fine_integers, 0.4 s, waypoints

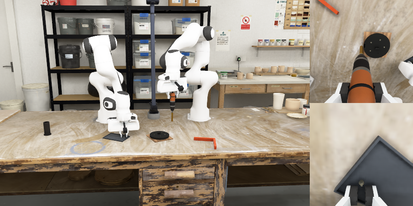R 426 -217 17, 0 0 -100, 15 -99 0, 10. L 435 94 272, 0 0 -100, 41 -91 0, 32. Camera 2013 -113 618, -97 6 -24, 6 100 0
42565,-21721,1668,31304,2294,55,1015,43528,9361,27202,-30714,-6597,-3,3170

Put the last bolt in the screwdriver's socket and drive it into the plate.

42430,-21693,1421,31302,2288,52,1015,43530,9375,27291,-30724,-6601,-5,0
